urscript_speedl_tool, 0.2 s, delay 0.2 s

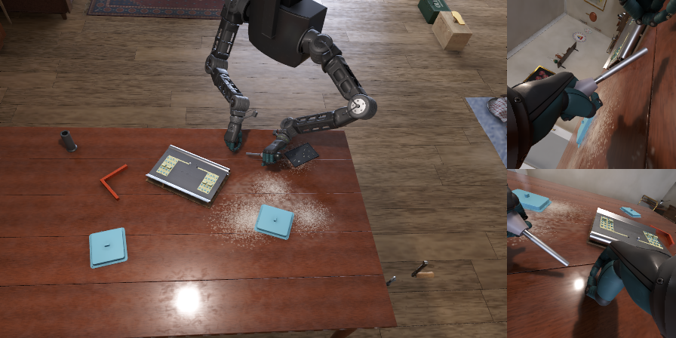R 34 1403 1154, 23 96 -15, -54 0 -84, 0, tips 18 37 106, 19 53 108, 7 44 67, -10 42 59. L 179 1372 1024, -6 73 -69, 70 52 49, 0, tips 36 -62 103, 20 -34 72, 6 -34 71, -9 -30 65. Base. Camera 1419, 6 80 59, 100 -8 0

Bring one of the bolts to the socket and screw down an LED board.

speedl(in_tool([-0.046, 0.017, 0.062, 0.09, -0.05, -0.09]), a=5) # right
rq_move(255) # right
set_thumb([0.000, 0.000, 0.000]) # right
set_index([0.000, 0.000, 0.000]) # right
set_middle([0.000, 0.000, 0.000]) # right
set_ring([0.000, 0.000, 0.000]) # right
speedl(in_tool([-0.007, -0.007, -0.009, 0.00, 0.00, 0.00]), a=5) # left
rq_move(255) # left
set_thumb([0.000, 0.000, 0.000]) # left
set_index([0.000, 0.000, 0.000]) # left
set_middle([0.000, 0.000, 0.000]) # left
set_ring([0.000, 0.000, 0.000]) # left
set_base([0.000, 0.000, 0.00])
